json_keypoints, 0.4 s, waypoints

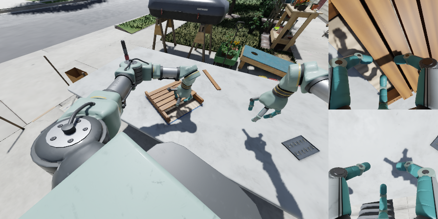R 649 -111 891, 0 0 -100, -59 -81 0, 66, tips 0 -41 143, 36 21 143, -35 21 143. L 552 291 810, 5 19 -98, 29 94 19, 53, tips 0 35 135, 30 -17 135, -30 -17 135. Base. Head 39 50. Camera 87 49 1349, 49 40 -77, 63 -78 0
{"right": {"points": [649.3, -111.4, 1010.7, 674.0, -76.4, 890.6, 623.6, -146.3, 890.7], "thumb": [0.0, -41.1, 143.3], "index": [35.6, 20.7, 142.8], "middle": [-35.5, 20.8, 142.9]}, "left": {"points": [545.8, 269.2, 927.7, 562.6, 325.8, 817.0, 541.3, 257.0, 802.9], "thumb": [0.0, 34.6, 135.3], "index": [30.1, -17.3, 135.5], "middle": [-30.0, -17.4, 135.4]}, "base": [0.0, 0.0, 0.000], "head": [0.678, 0.881]}

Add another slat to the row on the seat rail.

{"right": {"points": [649.2, -111.0, 1010.6, 673.7, -76.3, 890.5, 623.7, -145.7, 890.7], "thumb": [0.0, -41.1, 142.5], "index": [35.5, 20.8, 142.9], "middle": [-35.3, 20.8, 143.0]}, "left": {"points": [546.5, 269.4, 929.1, 564.2, 326.8, 818.9, 543.0, 257.9, 804.2], "thumb": [0.0, 35.0, 135.4], "index": [29.9, -17.0, 135.4], "middle": [-29.8, -17.3, 135.3]}, "base": [0.0, 0.0, 0.001]}
